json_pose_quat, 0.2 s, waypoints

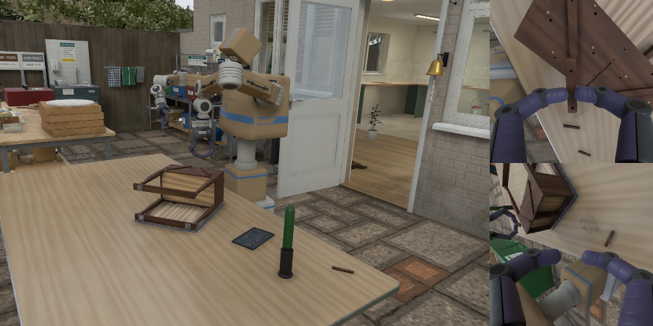R 387 -178 282, 0 71 -70, 1 -70 -71, 22, tips 0 -20 130, 0 19 130. L 324 202 209, -2 0 -100, 100 -2 -2, 6, tips 0 11 130, 0 -11 130. Base. Camera 880 1717 654, -43 -86 -28, -90 44 4
{"right": {"position": [0.387, -0.178, 0.282], "rotation": [0.385, -0.923, -0.003, -0.002], "gripper": 0.022, "thumb": [0.000, -0.020, 0.130], "index": [0.000, 0.019, 0.130]}, "left": {"position": [0.324, 0.202, 0.209], "rotation": [0.005, -0.715, -0.699, 0.007], "gripper": 0.006, "thumb": [0.000, 0.011, 0.130], "index": [0.000, -0.011, 0.130]}, "base": [0.000, 0.000, 0.000]}

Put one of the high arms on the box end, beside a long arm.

{"right": {"thumb": [0.000, -0.019, 0.130]}, "left": {"position": [0.343, 0.237, 0.207], "rotation": [0.019, -0.714, -0.699, 0.020], "gripper": 0.000, "thumb": [0.000, 0.004, 0.125], "index": [0.000, 0.001, 0.123]}}
